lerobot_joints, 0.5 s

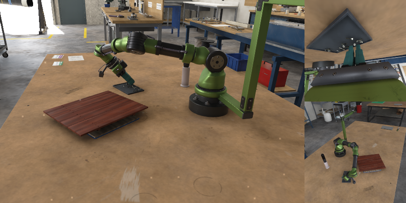R joints 9 77 -64 66 -8 112 82, 283 -338 26, -67 3 -74, -4 -100 0, 9. Camera 472 911 459, -22 -89 -40, -97 23 2
{"j1.pos": 9.4, "j2.pos": 77.4, "j3.pos": -63.9, "j4.pos": 65.9, "j5.pos": -7.6, "j6.pos": 112.0, "j7.pos": 82.3, "grip.pos": 10}

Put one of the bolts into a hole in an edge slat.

{"j1.pos": 9.5, "j2.pos": 78.1, "j3.pos": -63.6, "j4.pos": 65.8, "j5.pos": -6.8, "j6.pos": 111.3, "j7.pos": 83.0, "grip.pos": 0}
